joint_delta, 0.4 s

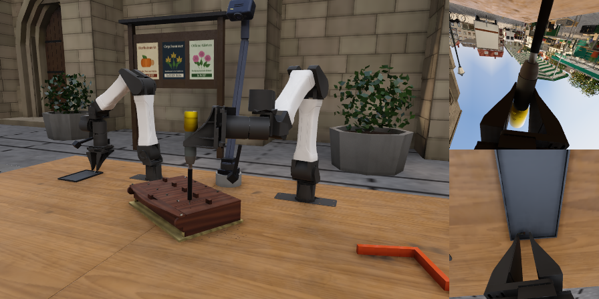R joints -92 4 123 51 90 79, 92 -573 26, 0 -4 -100, 15 -99 4, 20. L joints 15 -3 130 -41 37 0, 426 58 232, 37 -93 3, 93 37 4, 29. Camera 1119 433 368, -91 -37 -19, -38 93 1

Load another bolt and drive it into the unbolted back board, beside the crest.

R499505500504500500499 L500500500500500500495
